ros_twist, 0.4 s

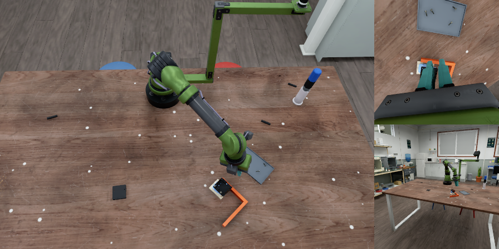R 448 271 125, 2 22 -98, 45 87 21, 14. Camera 773 56 1013, -51 4 -86, 4 100 2

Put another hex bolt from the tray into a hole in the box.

twist: {linear: {x: -0.146, y: 0.135, z: -0.032}, angular: {x: -0.44, y: -0.80, z: 0.68}}
gripper: {position: 0.014}
